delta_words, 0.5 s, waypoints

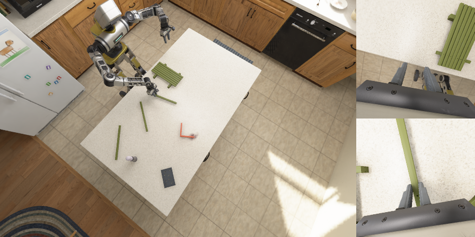R -176 1324 657, 24 97 -10, -38 0 -93, 17. L -64 1153 1159, 14 99 -10, -54 -1 -84, 44. Base. Camera 1364, 3 95 30, 100 -4 0

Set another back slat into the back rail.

R left 6 up 79 away 84 tipaway 26 cw 3 tipright 15 close 17 L left 17 up 4 near 68 tipnear 30 ccw 3 tipleft 15 B500500500
